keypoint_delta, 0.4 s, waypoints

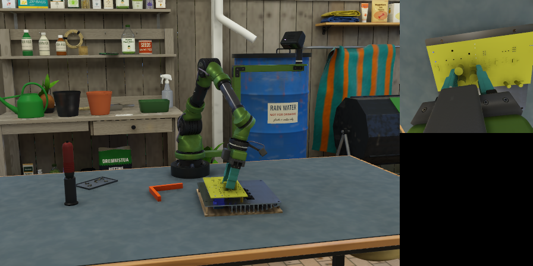R 93 433 1476, -25 97 -4, -16 0 99, 46. Camera 510, 0 17 99, 100 1 0

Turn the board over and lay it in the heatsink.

R500501500502500489498500511
